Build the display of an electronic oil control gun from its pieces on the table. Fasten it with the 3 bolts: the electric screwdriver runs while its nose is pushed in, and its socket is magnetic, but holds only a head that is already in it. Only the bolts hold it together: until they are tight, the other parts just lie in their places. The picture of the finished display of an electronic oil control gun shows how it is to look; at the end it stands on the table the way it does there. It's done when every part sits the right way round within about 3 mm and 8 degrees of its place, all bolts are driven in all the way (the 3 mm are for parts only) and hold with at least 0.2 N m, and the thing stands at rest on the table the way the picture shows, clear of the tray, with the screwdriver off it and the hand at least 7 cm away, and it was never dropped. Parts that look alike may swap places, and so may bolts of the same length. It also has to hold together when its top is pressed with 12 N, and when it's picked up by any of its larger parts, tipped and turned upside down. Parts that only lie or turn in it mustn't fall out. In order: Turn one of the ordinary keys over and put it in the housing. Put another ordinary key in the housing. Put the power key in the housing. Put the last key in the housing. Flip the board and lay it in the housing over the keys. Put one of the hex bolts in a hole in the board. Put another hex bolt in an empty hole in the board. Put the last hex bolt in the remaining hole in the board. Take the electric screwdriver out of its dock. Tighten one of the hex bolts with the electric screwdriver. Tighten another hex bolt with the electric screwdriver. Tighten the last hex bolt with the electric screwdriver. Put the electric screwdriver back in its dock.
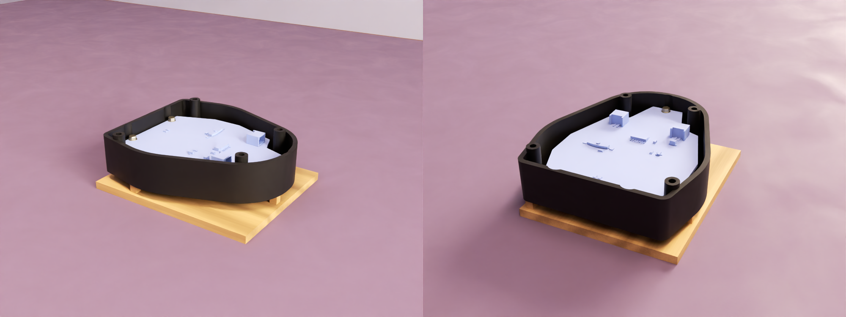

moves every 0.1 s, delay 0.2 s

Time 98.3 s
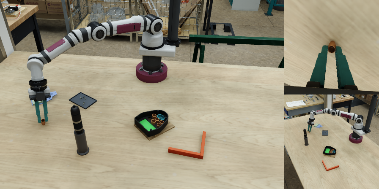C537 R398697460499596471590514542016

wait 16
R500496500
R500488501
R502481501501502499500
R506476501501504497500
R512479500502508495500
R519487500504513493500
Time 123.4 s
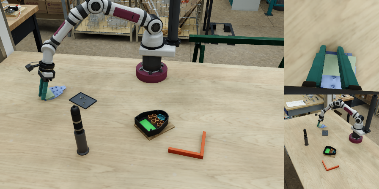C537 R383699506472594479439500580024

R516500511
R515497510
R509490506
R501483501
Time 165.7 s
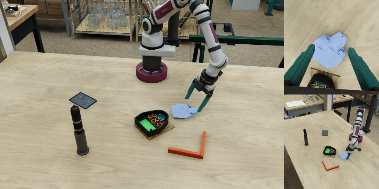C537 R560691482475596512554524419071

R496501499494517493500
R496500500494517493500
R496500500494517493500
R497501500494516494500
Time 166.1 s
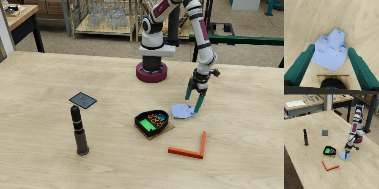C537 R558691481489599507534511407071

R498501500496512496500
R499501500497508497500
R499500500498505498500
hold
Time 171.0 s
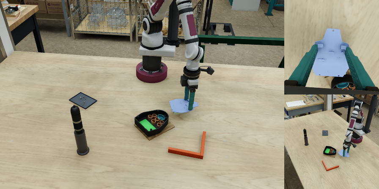C537 R554687479501600499514499401058

R457481477500481501500
R455495478500481501500
R455510478499481501500
R460518480499484502500
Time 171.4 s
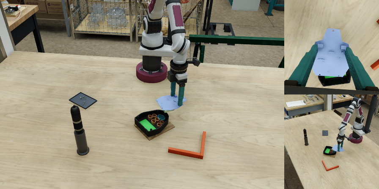C537 R538676471501600500538499407058

R471517485499488502500
R482511491499493501500
R492505496
R497501498500499501500
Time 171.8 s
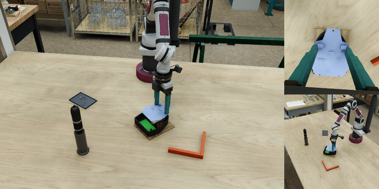C537 R524683463501600500556499417058

R500500500
hold
R500500500
hold
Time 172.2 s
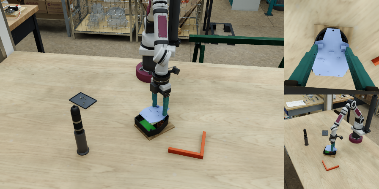C537 R522683463500600500557500418058

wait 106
R500500500
R500503500
R500507500
R500510500499500500500
R500511499
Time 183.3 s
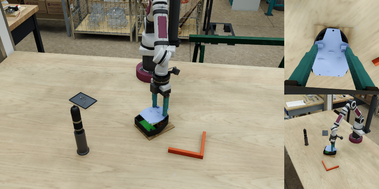C537 R522684463500600500557500418058

R498508498499500501500
R495504497499500502500
R494502496498500502500
R494501496
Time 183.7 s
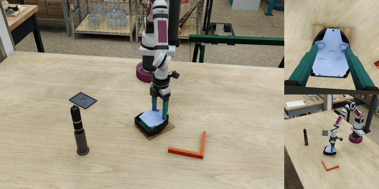C537 R522688462499600499557499418058

R496500497499500501500
hold
R500500500500500501500
hold
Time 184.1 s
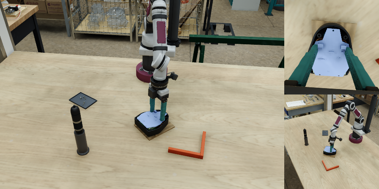C537 R520689461498600497557499418058

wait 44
R499500500
R499501500
R500502501
R500502501
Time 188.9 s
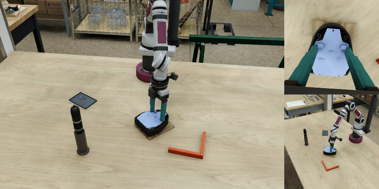C537 R520689461497600497557499418058

R501502500501500499500
R501502500502500498500
R501502500
R500502500501500499500
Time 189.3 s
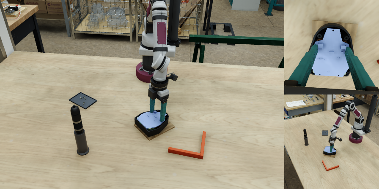C537 R520690461498600498557500418058

R500503500
R500505500
R500505500
R500504500
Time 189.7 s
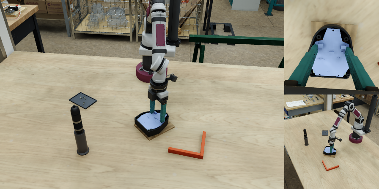C537 R520691461499600500557500418058

R500503500
hold
hold
hold
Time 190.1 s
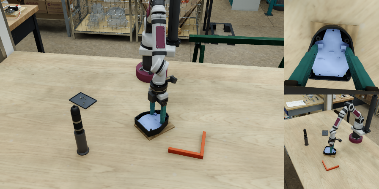C537 R520693461499600500557500418058

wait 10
R500501500500500500514
R500501500500500500503
hold
R499501500
R498500499
R497500498
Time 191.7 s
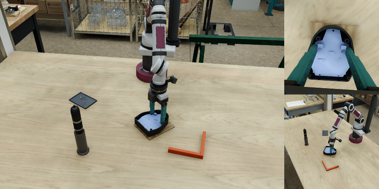C537 R520693461499600500557500418061

R497499497
R498499498
hold
hold
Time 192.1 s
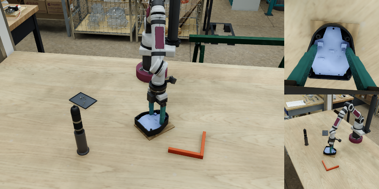C537 R519693460499600500557500418061

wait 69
R499498500
R499489500
R496482502499499499500
R485481506499495496500
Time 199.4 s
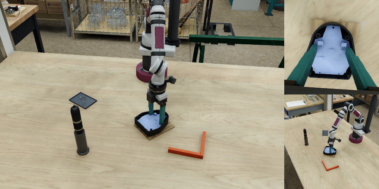C537 R519693460499600500557500418061

R472483511499490493500
R462487517497487491500
R456492520494486490460
R454495520492485492460
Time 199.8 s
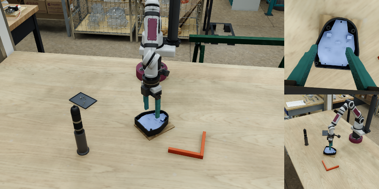C537 R512685463505600498563495422061

R453497519490485494460
R452498520488486497460
R451500521487487500471
R451502522486488503500
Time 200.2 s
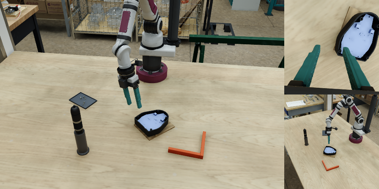C537 R494682471519598489576478439041

R451504523486489505500
R450507524486490509500
R450509523487490511500
R451511522490491514500
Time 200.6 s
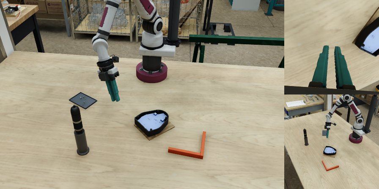C537 R473683479522594473586468459012

R452512521492492516500
R452514521494493518500
R454515519496493518500
R461515517498494516500
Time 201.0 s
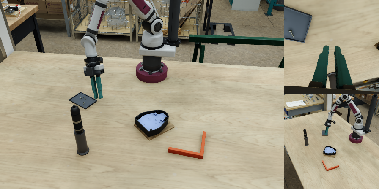C537 R453687488510591459595478476012

R471512513500496512500
R484507507501499507500
hold
hold
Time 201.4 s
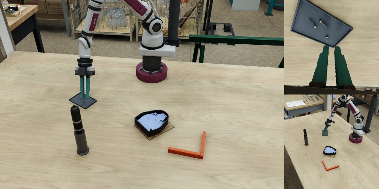C537 R437692495496589455599497486012

R500500500500500501500
hold
hold
hold
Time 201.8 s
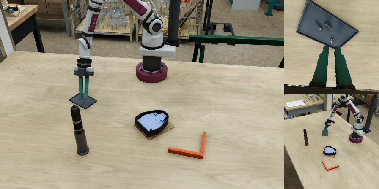C537 R435693495493589456599500485012

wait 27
R500500500499500500500
R500504500495501500500
R500508500492503501500
R500512500491504502500
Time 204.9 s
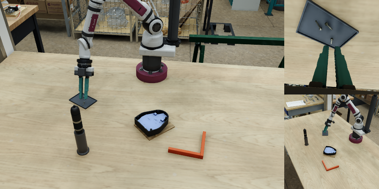C537 R435693495493589454599500485012

R499513500492503502500
R499511500495502501500
R500507500
R500503500
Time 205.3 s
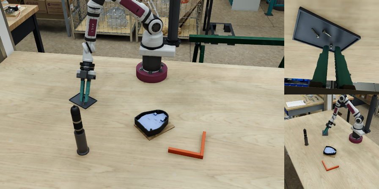C537 R435698495489583445598500481012

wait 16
R500501500500500500488
hold
hold
hold
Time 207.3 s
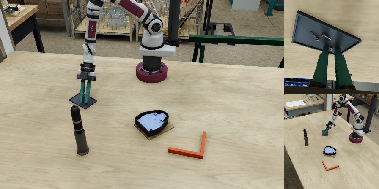C537 R435699495489582444598500480012

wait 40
R500500500
R500496500
R501489499
R504480499500500499500
R507473498498500497500
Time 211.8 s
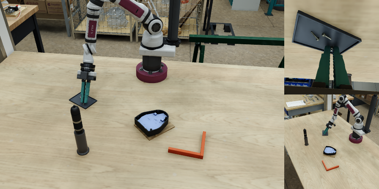C537 R435699495489582444598500480006

R516476494496500492500
R527484491495500486500
R534489490495500482500
R536490489496499481500
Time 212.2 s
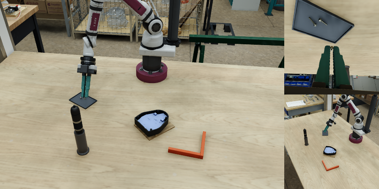C537 R438689494492581442598495480006

R537491488498499480500
R537492488501499479500
R536493489503499480500
R535494490505499480500
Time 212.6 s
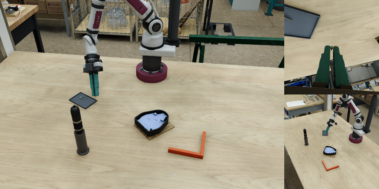C537 R453685490512578439593470480006

R534494490507499481500
R533495489509499482500
R533496489511499484500
R532497489513499485500
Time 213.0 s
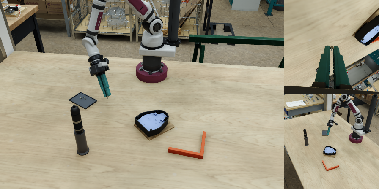C537 R468682486534576445582447477006

R532498489514499486500
R532499490515500487500
R531500491516500489500
R530500491517500491500
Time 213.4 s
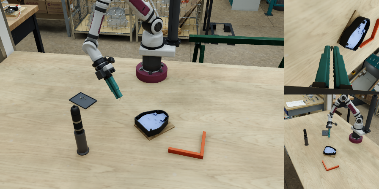C537 R481681481550576459570436467006

R530500491518501493500
R530500491518502495500
R530501490519502496500
R529503489519501498500
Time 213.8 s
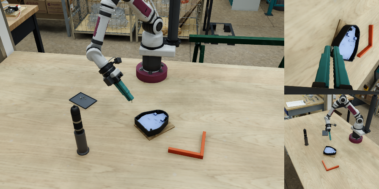C537 R494681477560577479561439450006

R528504489519502500500
R528504490518503501500
R527504491518503503500
R527504491518503505500
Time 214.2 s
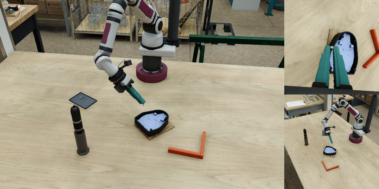C537 R506682473561579500559455433006

R527504491517504507500
R526505492516504508500
R525505492515504508500
R524506492513504508500
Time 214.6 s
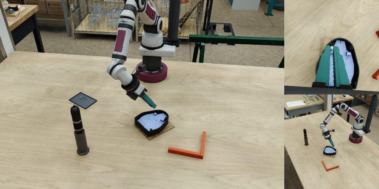C537 R518684470555582518558479421006

R517509495508503506500
R508512498504502503500
R502510499
hold
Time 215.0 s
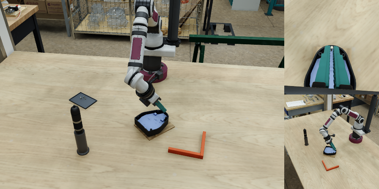C537 R527686467546583532556501417006

hold
hold
hold
hold
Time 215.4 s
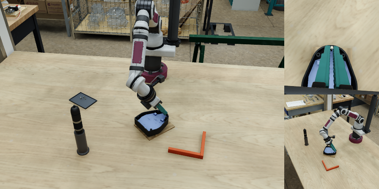C537 R528689467546583532555502416006

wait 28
R500501501499499500500
R501502501498499501500
R501502501
hold
R500501501
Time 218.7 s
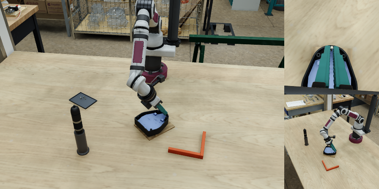C537 R528689467545584531555501417006

R501501501
R501501500501500499500
R500500500502500497500
R500500500504500493500
